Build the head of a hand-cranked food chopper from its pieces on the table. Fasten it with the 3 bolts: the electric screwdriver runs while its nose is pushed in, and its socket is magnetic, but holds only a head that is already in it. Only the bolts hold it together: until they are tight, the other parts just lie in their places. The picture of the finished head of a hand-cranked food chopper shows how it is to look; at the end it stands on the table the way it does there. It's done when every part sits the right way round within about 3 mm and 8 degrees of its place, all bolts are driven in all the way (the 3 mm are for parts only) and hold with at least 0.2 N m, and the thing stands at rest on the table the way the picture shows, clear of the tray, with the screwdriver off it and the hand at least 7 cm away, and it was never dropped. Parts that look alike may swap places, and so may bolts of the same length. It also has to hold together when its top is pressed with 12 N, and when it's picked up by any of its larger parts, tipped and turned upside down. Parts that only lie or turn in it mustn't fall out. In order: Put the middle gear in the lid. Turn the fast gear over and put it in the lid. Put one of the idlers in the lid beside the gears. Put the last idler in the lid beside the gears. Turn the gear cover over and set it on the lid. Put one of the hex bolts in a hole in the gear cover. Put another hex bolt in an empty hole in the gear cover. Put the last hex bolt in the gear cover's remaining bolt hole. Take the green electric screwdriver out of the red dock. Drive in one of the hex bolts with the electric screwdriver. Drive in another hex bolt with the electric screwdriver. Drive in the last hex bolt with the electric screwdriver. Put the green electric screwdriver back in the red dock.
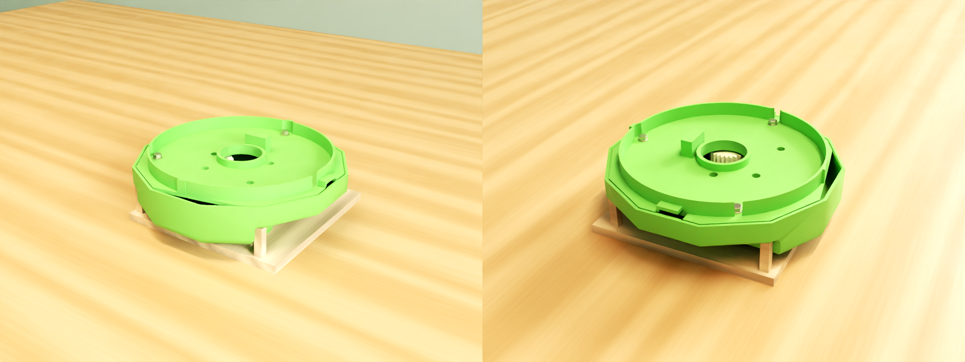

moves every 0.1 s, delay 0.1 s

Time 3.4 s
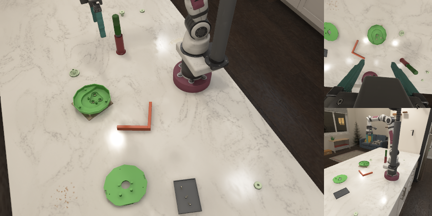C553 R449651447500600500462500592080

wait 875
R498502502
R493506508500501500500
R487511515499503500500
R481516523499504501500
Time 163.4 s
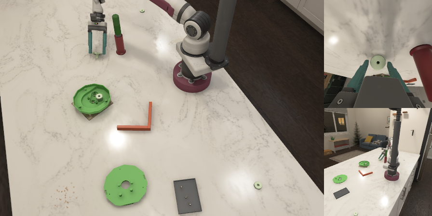C553 R423731506492574434599500488056

R500500500493500501500
hold
hold
hold
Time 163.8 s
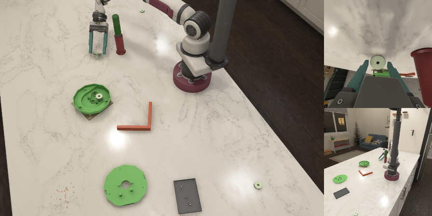C553 R423731506491566425599500488056

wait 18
R500500501500501499500
R500501501500503499500
R500501501499503499500
R499500501499503499460
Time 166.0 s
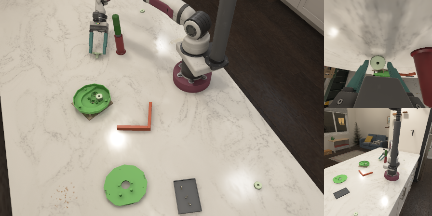C553 R423731506490566426599499486056

R499500501500502499460
R500500500500500499460
R500500500500500500460
R500500500500500500490
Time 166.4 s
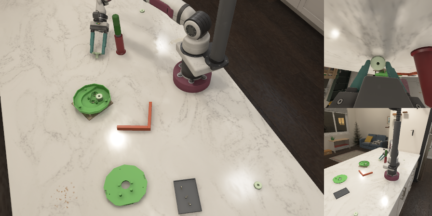C553 R423731507489566425599497483046

R500499500500500500490
R500500500500500500490
R500500500
hold
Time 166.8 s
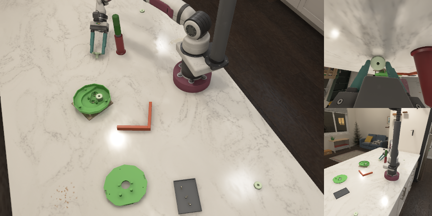C553 R423731507489566425599497483046

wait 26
R500496500
R500487500
R500479500502498500500
R501476501506495499500
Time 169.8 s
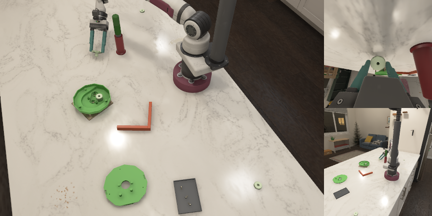C553 R423728507489566426599498483046

R502478500509491498500
R502484498511489498500
R500490492513488499500
R497492479513488499500
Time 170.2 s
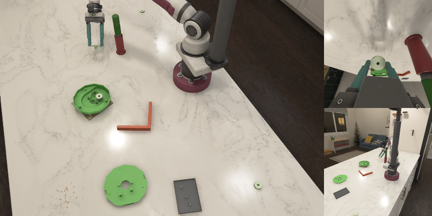C553 R424719506499577436600497496046

R496493467513488500500
R496495459512489500500
R497496454510491501500
R498497452508492501500
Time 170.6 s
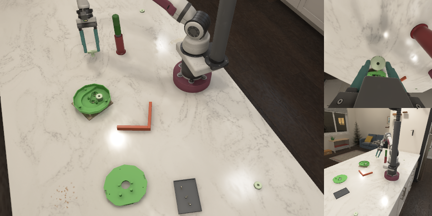C553 R422717491509588453599496513046

R500498451507493501500
R503498451507493501500
R505498451507493502500
R508499452506494502500
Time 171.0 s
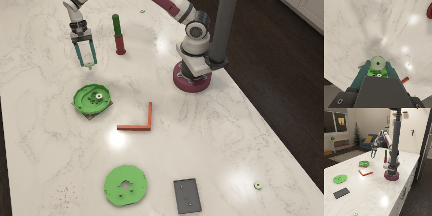C553 R422716470512593465597496523046

R510500452506494502500
R512500453506494502500
R515500454506494502500
R517501455506494502500
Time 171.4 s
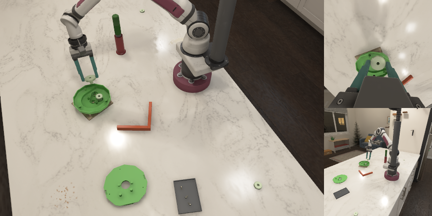C553 R427716449511597476595497532046

R519501455506493502500
R522501456506493502500
R524502458506493503500
R526503459507492504500
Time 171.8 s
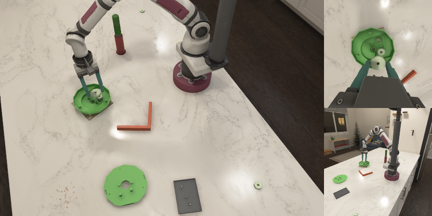C553 R436717429509599488591497541046

R527504462508491504500
R528506465509490505500
R525507472510489506500
R517508481510489508500
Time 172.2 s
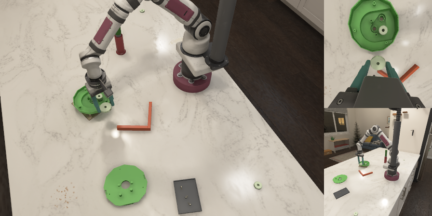C553 R447719413501600503584497554046

R509511490510489508500
R502513497510488508500
R499515501508490508500
R499516501505493506500
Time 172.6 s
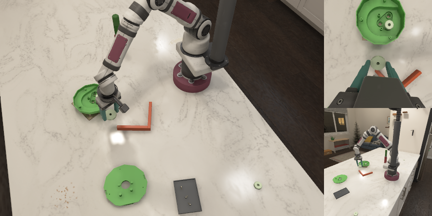C553 R450724410488598517574497567046

R499513500
R499507500500499501500
hold
hold
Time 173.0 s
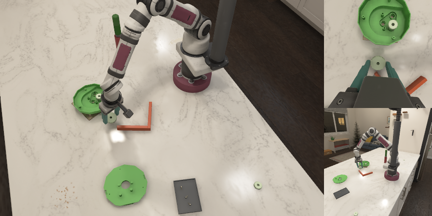C553 R450729410483597519571499570046

hold
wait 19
R501500499
R502501497
R504503496
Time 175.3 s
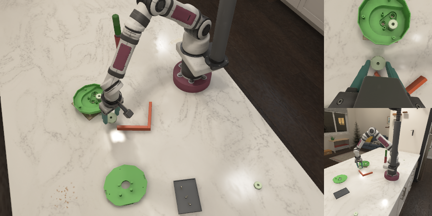C553 R450729409483597519571499570046

R505504495
R504504495500499500500
hold
R501500499500500500500
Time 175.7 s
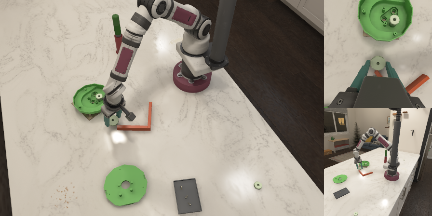C553 R452730407482596520570498571046

R502500499
R502501498
hold
hold
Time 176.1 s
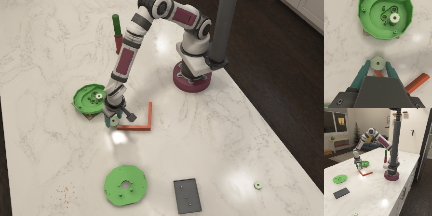C553 R453731407482596520571498571046

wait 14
R499499501
R498499502501496499500
R499499501503486497500
R500500500504477496500
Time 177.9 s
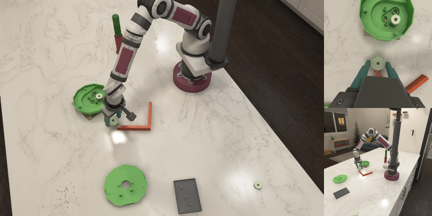C553 R452730407483596520567497574046

R500500500505474495500
R500500501504478495500
R500500500502488497500
hold
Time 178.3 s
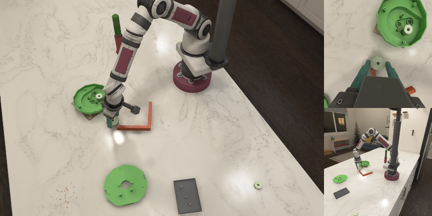C553 R452730408483597520538488592046

R502501498
R502501498
hold
hold
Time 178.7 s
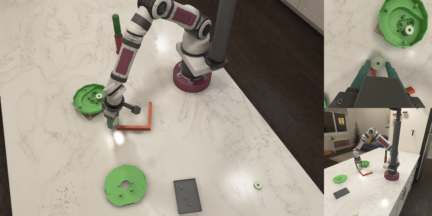C553 R452730407482596520537488592046

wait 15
R500500500
R499499501499505501500
R499499501497517504500
R500500501495528506500
R500500500494532506500
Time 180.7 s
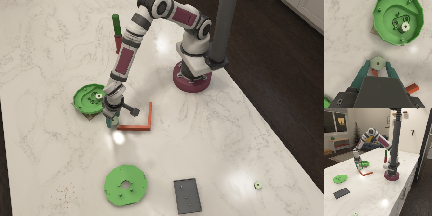C553 R452730408482596520553492585046

R499500500494532506500
R499500500494531506500
R500500499494531506500
R500500499494532506500
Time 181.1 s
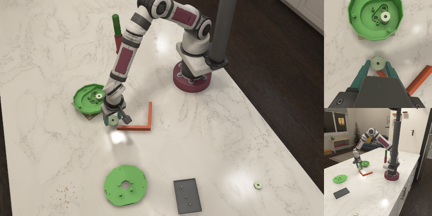C553 R452730408483597520586505550046

R500500500494532506500
R500500500494531506500
R500500500495526506500
R500500500497514503500
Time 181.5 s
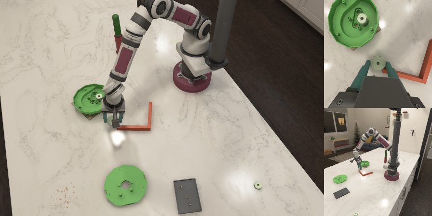C553 R452730407483597519599516505046

hold
R501500499
R502501498
hold
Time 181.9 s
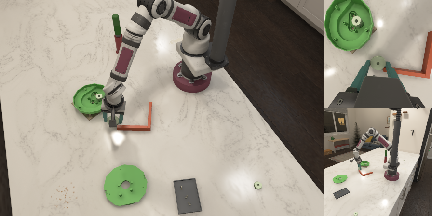C553 R452730407483597519598518497046

R501500499500500500500
hold
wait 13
R500500500
R499499501
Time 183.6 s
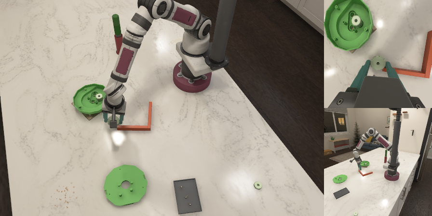C553 R452730407483597519598518497046

R498499502501495499500
R499500501503483497500
R500500500505473495500
R500500500506470494500
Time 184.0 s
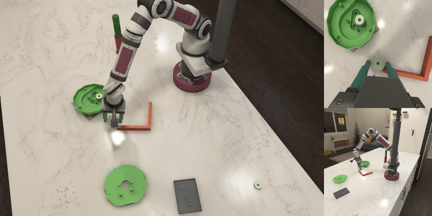C553 R452730407483597519598516509046

R500500500506469494500
R500500500506469494500
R500500500506470494500
R500500500506469494500
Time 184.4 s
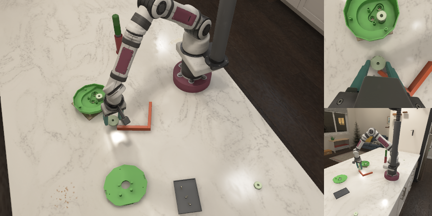C553 R452730407483597520584504553046

R500500500504474495500
R500500500502486497500
R501500500
R502500499
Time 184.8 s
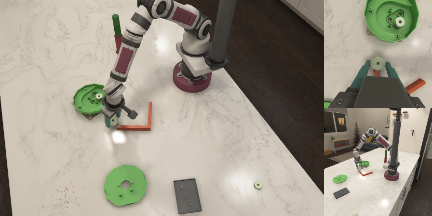C553 R452730407483597519560495580046

R502501498
hold
hold
hold
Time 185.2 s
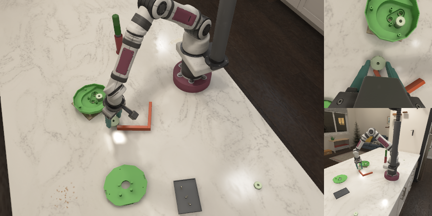C553 R453731407483596520560495580046

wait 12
R500500500
R499499501
R498499502501494499500
R499500501503484497500
R500500500505476496500
R500500500505474495500
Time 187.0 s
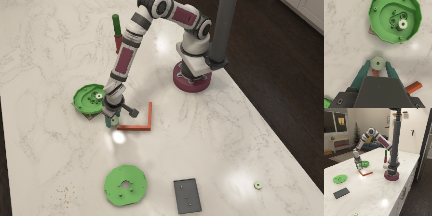C553 R452730407483597519551492586046

R500500501504480496500
R500500501502490498500
R501500499
R502500498
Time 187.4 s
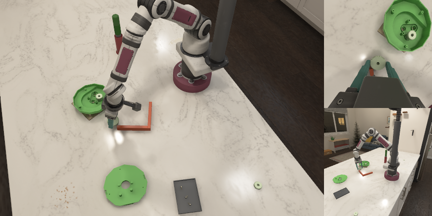C553 R452730408482596520524485596046

R502501498
hold
hold
hold
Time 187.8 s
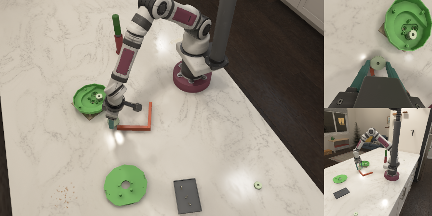C553 R453731407482596520523484596046

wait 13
R499500500
R498499501
R498499502498511502500
R499500501495525505500
R500500500496523504500
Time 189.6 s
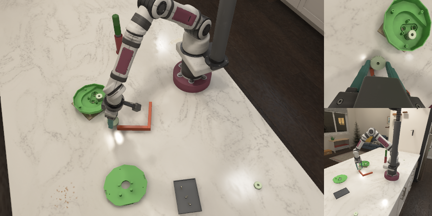C553 R452730408482596520530486594046

R500500500498510502500
R501500499
R502500498500500500500
R502501498
